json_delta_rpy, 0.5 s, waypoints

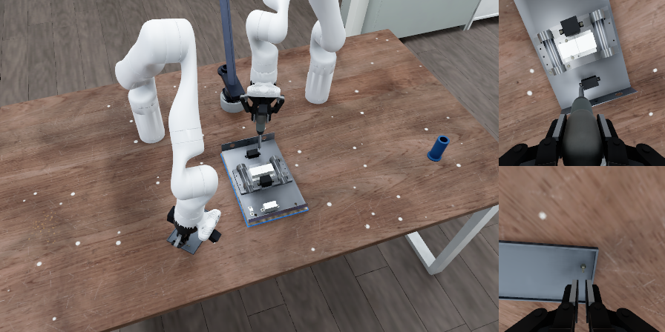R 540 -316 51, -14 -15 -98, 74 -68 0, 8. L 285 4 204, 1 -1 -100, -34 -94 1, 34. Camera 1131 -337 1096, -58 21 -78, 32 95 1

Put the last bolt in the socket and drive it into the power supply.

{"right": {"position": {"x": 0.0, "y": 0.0, "z": 0.1}, "grip": 0.10}, "left": {"position": {"x": 0.7, "y": 0.2, "z": -16.2}, "grip": 0.00}}
